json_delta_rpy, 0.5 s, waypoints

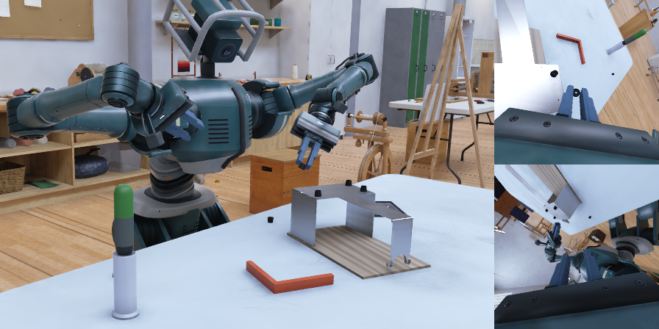R 315 -344 290, -5 89 -46, -65 -38 -66, 27. L 384 -34 192, 20 -73 -65, -69 -58 44, 14. Base. Camera 1180 -1194 465, -63 75 -20, 76 65 2

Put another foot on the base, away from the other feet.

{"right": {"position": {"x": -35.8, "y": -95.5, "z": -71.2}, "rotation": {"roll": -15.0, "pitch": 13.3, "yaw": -9.6}}, "left": {"position": {"x": -4.9, "y": 8.5, "z": -21.1}, "rotation": {"roll": 21.9, "pitch": -10.6, "yaw": -12.2}, "grip": 0.09}, "base": {"forward": 0.5, "left": -0.6, "turn_left": 0.0}}
